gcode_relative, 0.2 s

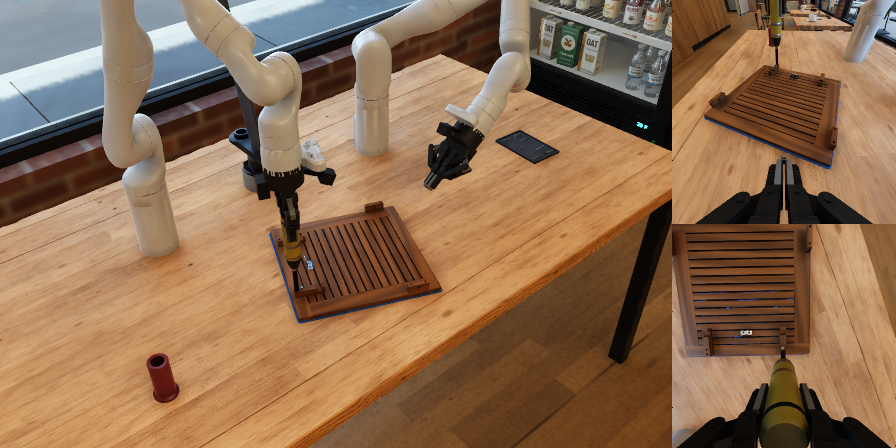R 426 -192 960, 1 0 -100, 91 -41 1, 33. L 402 226 871, -1 -78 -63, -100 0 2, 2. Camera 1337 -752 1770, -64 47 -61, 62 79 -4

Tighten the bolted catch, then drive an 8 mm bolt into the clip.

T1 G91 G1 X0.0 Y0.0 Z0.0 A0.0 B0.0 C0.0 S23.0
T2 G91 G1 X0.0 Y0.0 Z0.0 A0.0 B0.0 C0.0 S0.0
